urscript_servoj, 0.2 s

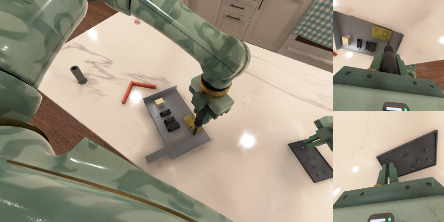R joints 57 26 -34 42 79 -103 -87, 575 -359 27, -4 7 -100, -86 -50 0, 7. L joints 108 19 -113 112 118 -82 82, 390 50 194, -1 1 -100, -52 -85 0, 35. Torso joints 338. Base. Head 28 58. Camera 127 32 599, 47 25 -85, 47 -88 0
servoj([0.9910, 0.4453, -0.6002, 0.7305, 1.3707, -1.8056, -1.5192]) # right
rq_move(240) # right
servoj([1.8901, 0.3240, -1.9672, 1.9480, 2.0575, -1.4334, 1.4304]) # left
rq_move(175) # left
set_torso([0.338])
set_base([0.000, 0.000, 0.0000])
set_head([0.4902, 1.0109])

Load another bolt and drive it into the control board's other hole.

servoj([0.9901, 0.4460, -0.6002, 0.7325, 1.3709, -1.8058, -1.5182]) # right
rq_move(236) # right
servoj([1.8894, 0.3224, -1.9673, 1.9481, 2.0560, -1.4326, 1.4323]) # left
rq_move(198) # left
set_base([0.000, 0.000, -0.0001])
set_head([0.4886, 1.0109])
